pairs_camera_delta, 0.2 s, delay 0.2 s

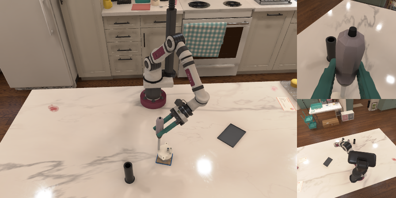R 42 144 1012, -79 61 9, -37 -59 72, 32. Camera 964, -2 -77 -64

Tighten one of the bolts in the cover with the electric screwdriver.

position x=-1 y=+3 z=+3 rotation rx=+0.7 ry=+0.2 rz=-0.1 grip=-32
